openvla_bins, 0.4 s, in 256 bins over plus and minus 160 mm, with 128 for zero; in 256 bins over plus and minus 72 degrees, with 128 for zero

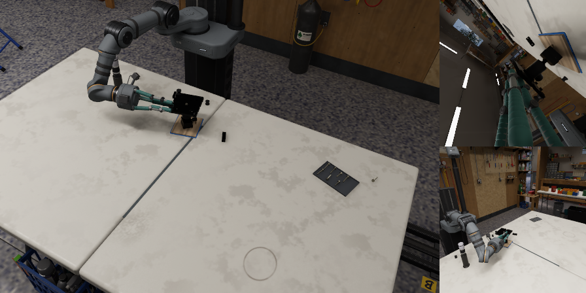R -198 -160 1501, 97 21 -8, -9 70 71, 19. Base. Camera 1098, 4 -71 -71

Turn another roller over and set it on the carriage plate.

128 127 127 128 128 128 57 128 128 128
